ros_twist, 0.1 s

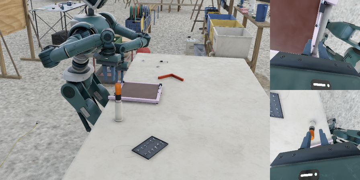R 270 -490 251, 0 0 -100, -98 18 0, 29. L 229 -101 83, 0 0 -100, -100 1 0, 24. Base. Camera 602 -1684 738, -15 90 -41, 99 17 1

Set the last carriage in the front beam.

right_twist: {linear: {x: 0.000, y: 0.000, z: 0.000}, angular: {x: 0.00, y: 0.00, z: 0.00}}
right_gripper: {position: 0.029}
left_twist: {linear: {x: 0.007, y: 0.024, z: 0.010}, angular: {x: 0.00, y: 0.00, z: 0.04}}
left_gripper: {position: 0.024}
cmd_vel: {linear: {x: 0.000, y: 0.000}, angular: {z: 0.00}}
